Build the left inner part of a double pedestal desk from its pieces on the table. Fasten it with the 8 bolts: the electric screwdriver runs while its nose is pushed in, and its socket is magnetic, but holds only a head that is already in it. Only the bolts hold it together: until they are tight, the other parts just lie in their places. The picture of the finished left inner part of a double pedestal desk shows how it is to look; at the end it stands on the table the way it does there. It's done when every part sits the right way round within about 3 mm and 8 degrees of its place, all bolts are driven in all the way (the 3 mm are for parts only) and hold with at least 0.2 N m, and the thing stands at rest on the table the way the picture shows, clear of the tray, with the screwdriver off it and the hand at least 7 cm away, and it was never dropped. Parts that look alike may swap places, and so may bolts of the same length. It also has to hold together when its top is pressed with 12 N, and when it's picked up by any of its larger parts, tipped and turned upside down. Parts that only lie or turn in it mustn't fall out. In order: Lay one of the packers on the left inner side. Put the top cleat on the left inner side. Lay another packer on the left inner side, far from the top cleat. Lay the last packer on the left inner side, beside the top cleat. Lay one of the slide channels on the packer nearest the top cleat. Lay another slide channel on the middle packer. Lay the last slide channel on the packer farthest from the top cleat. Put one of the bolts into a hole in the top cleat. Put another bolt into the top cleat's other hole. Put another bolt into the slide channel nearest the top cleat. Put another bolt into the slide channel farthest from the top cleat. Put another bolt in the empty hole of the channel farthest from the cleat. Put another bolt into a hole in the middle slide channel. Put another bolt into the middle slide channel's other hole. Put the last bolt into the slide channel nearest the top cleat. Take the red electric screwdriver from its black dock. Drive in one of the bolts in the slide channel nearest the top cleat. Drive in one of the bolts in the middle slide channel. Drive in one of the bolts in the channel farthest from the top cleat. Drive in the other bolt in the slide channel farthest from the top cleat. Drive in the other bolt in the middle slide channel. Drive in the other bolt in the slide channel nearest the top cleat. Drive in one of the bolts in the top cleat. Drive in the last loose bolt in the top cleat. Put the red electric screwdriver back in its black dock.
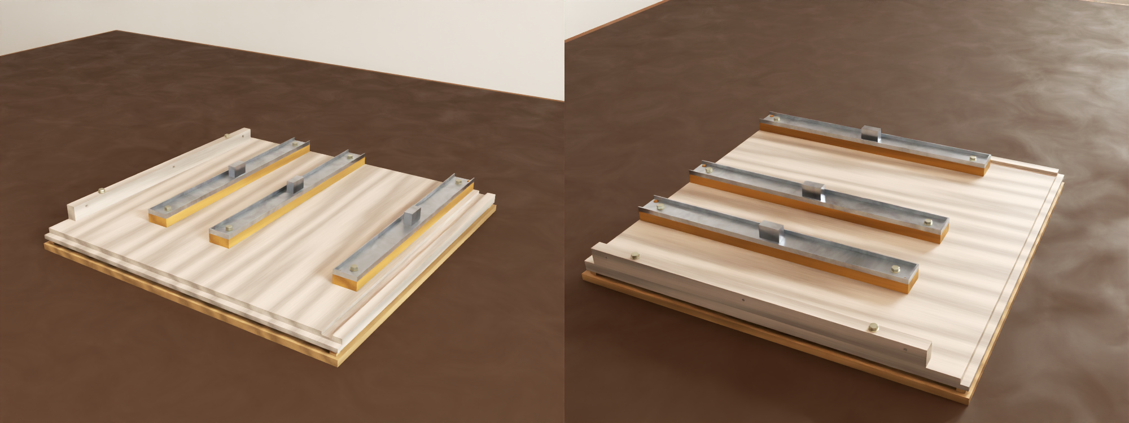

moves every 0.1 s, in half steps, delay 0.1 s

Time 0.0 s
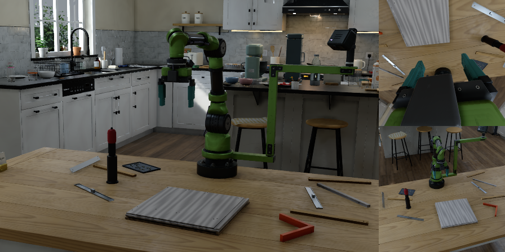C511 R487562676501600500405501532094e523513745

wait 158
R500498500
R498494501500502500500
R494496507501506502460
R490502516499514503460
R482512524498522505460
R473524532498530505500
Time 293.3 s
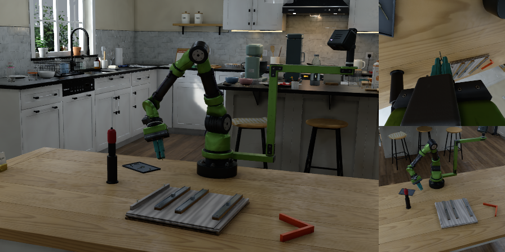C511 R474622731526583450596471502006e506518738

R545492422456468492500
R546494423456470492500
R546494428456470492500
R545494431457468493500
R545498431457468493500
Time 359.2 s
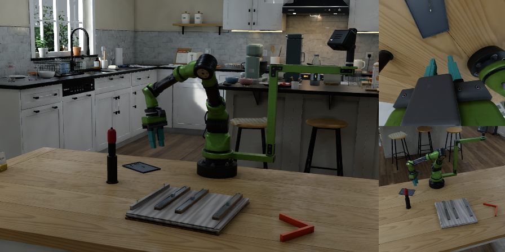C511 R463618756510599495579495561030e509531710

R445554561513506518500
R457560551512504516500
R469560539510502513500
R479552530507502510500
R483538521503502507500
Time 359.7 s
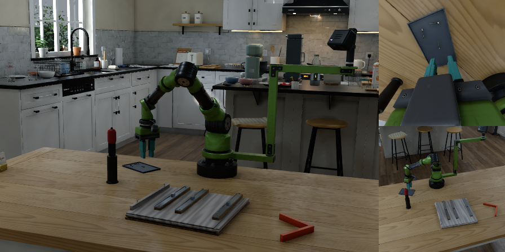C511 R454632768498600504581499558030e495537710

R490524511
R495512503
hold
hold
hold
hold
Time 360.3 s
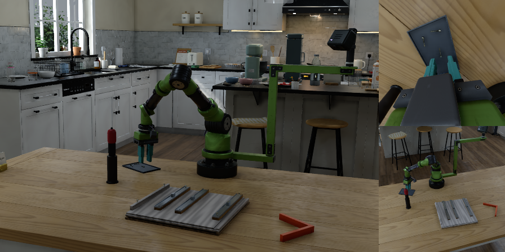C511 R452636770496600505582501557030e490540711

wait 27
R500502500503500501482
R500508500
R500518500500498500500
R497524499
R497524499502498499500
R499520498
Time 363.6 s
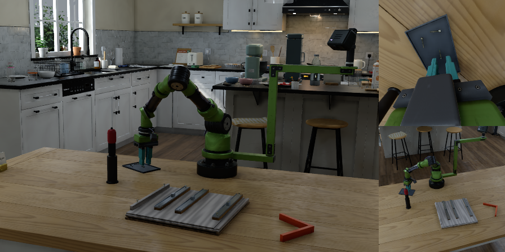C511 R452640770496600506581500558015e488541711

R500514500
R500508500
R500504500
R500504500
hold
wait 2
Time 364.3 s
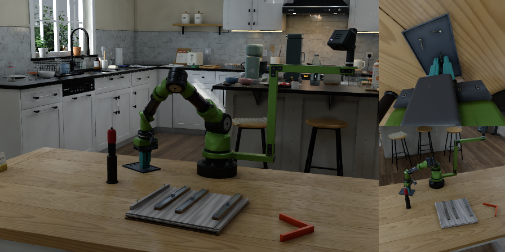C511 R452643770496600506581500559012e487543711

hold
hold
R500502500500500500488
R500500500
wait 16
R500498500
R500492500
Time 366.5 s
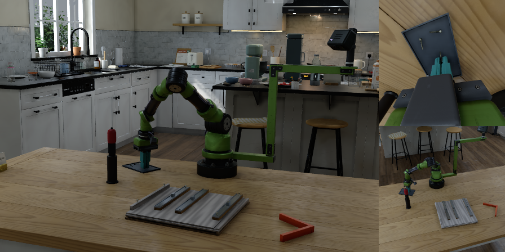C511 R452642770496600506581500559006e487543711

R505482496499500498500
R508470489498500496500
R515460480495498494500
R525450468490496489500
R534448455488494484500
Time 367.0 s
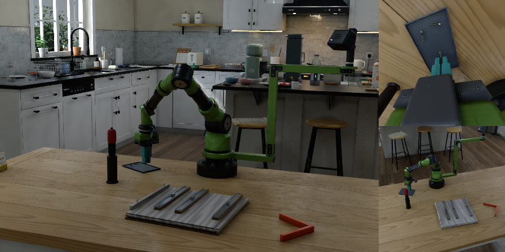C511 R455633766500600502580498560006e495537711

R542454443484492479500
R550462432482490475500e544472508
R556468425478488473500
R560474421478488471500
R562482416478488471500
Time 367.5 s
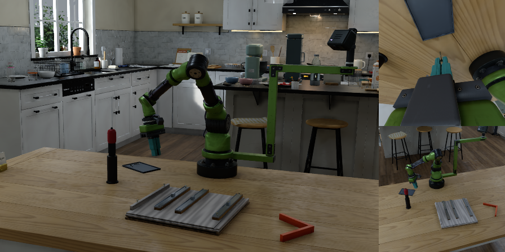C511 R467624750520597488574493567006e505530712

R561490414478488471500e523486511
R560492415476490472500
R558492416476490472500
R559492418478488471500
R559494418478488471500
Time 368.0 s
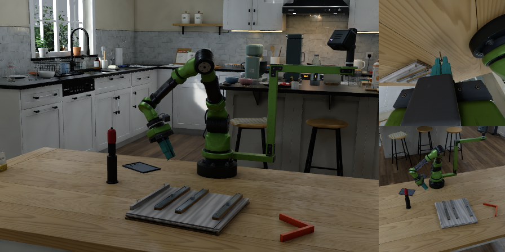C511 R485621725549582471562490577006e512525716

R557496418476490472500e497506493
R558496420477490473500
R558498420477490473500
R558500420476490472500
R561504423478490471500
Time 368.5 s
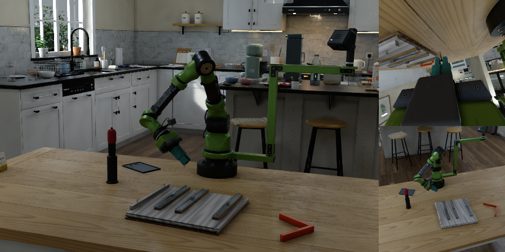C511 R501620703571559463551492585006e510528713

R560506426478490473500
R557510429477490473500e486536460
R551512434480492476500
R542516443484494481500
R531516457487494486500
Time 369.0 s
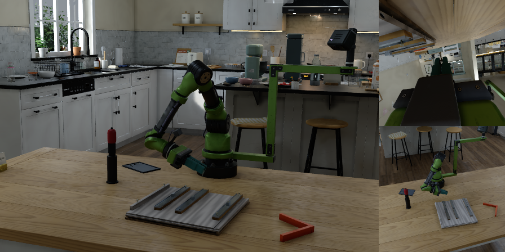C511 R515622685585535461542497591006e507537704

R518518472491496491500
R508514485496500495500
R502510495
R499506498
hold
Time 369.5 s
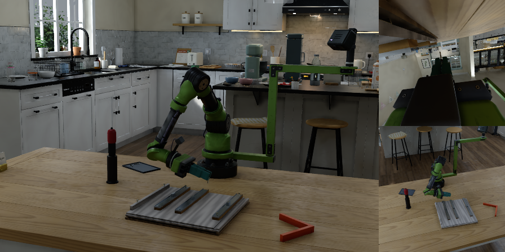C511 R518626681587529461541499591006e505541700

R500502500
hold
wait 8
R498500496
R495502485
R490506474
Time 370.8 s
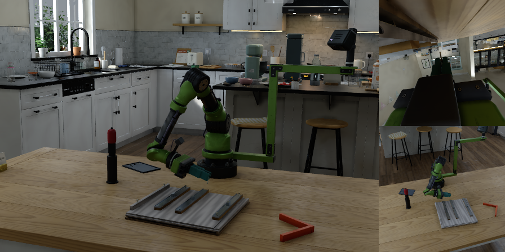C511 R517626679587529461541499591006e505542700

R487508468
R488506470
R493504479
R497506488
R499508494
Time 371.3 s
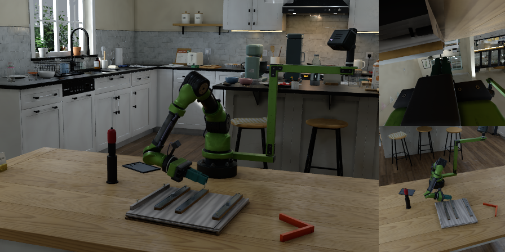C511 R515628673587529461541499591006e505545698

R499508498
R500508500
R500506500
R500506500
hold
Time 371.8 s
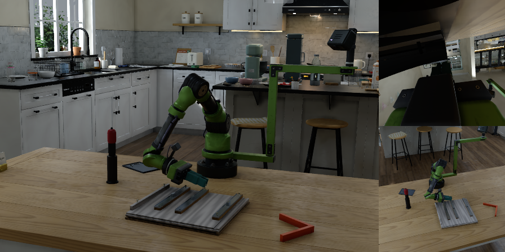C511 R515630673587529461541499591006e504546697

R500504500
hold
hold
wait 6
R498504501
R498508501500500500514
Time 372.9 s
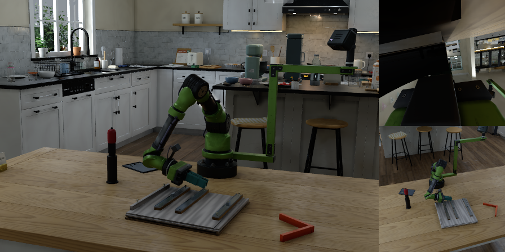C511 R514631673587529461541499591006e504547696

R501506502500500500507
hold
R500500500
hold
hold
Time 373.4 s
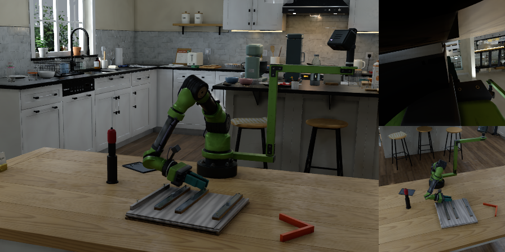C511 R514631673587529461541499591013e503547696

hold
hold
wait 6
Re477490517
hold
hold
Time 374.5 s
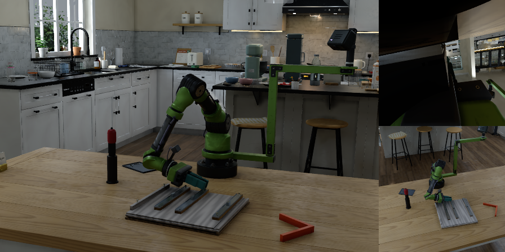C511 R514631673587529461541499591013e501546698

hold
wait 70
R500494500
R498488501500500500517
R487482501500506500500
R473478504502514499500
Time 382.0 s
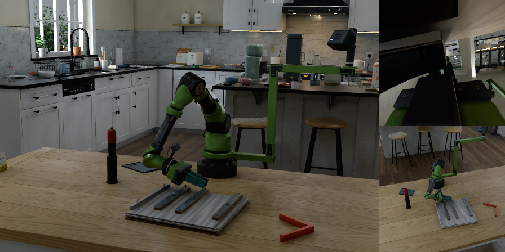C511 R514630673587529461541499591016e501545699

R457476507504522498500
R442476512504530500500
R425482519504540500500
R413490527504546498500
R410494533505548497500
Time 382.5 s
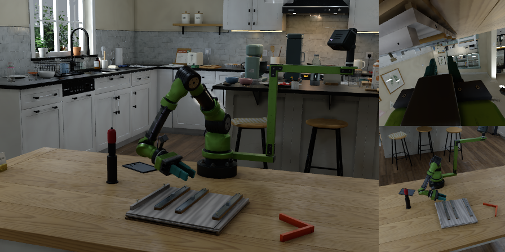C511 R496624678570531435569496572030e495540707

R412494539506548499500e474498521
R415496544506548499500
R413502549506548499500
R416504557505546497500
R420504566505546497500
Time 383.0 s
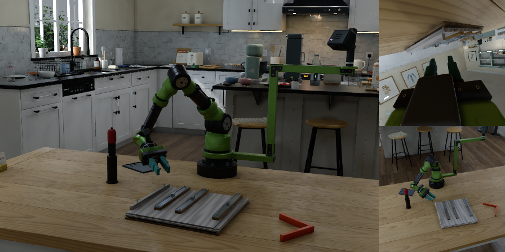C511 R472623691535534413593491534030e486540714

R426502572506548499500
R430502577506546499500
R434504581506546499500e470510525
R436506585506546499500
R445508590506544499500
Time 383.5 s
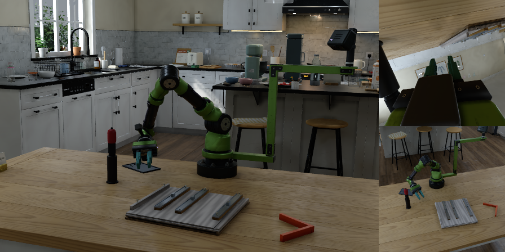C511 R453624713495539408599489490030e478542722

R451506593506544499500
R459504596506544499500
R464502598506544499500
R467502599506544499500e476516524
R472506601508544498500
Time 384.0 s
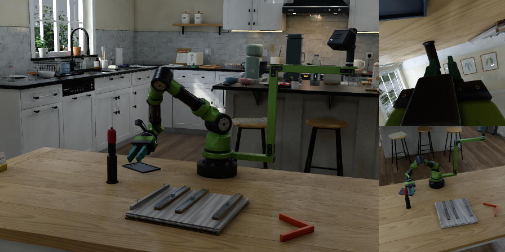C511 R441625740459544420586490450030e470545732

R477506603508544498500
R483506605509542500500
R492508605512538497500
R500510604513536494500
R507516591515532493500e475534518
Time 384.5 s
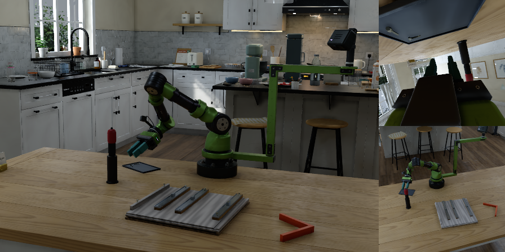C511 R438627766436551443564494423030e465549738

R513524580514526491500
R512526563512518492500
R509524547510512493500
R506518528507506497500
R505510511504502498500
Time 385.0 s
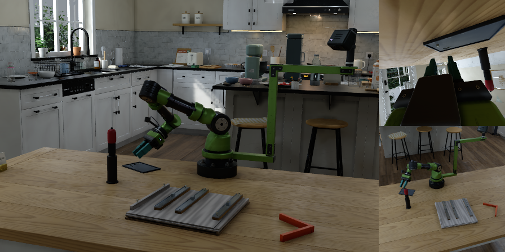C511 R441633784430561462548500412030e459557743

R502506504
hold
R500500500
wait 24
R500500500500500500482
R502508499
R501518497
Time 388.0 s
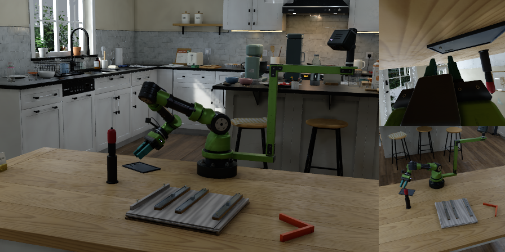C511 R441634785430561462548500412030e458559745

R501524497499498498500
R502524499
R502520499
R500514500
R500508500
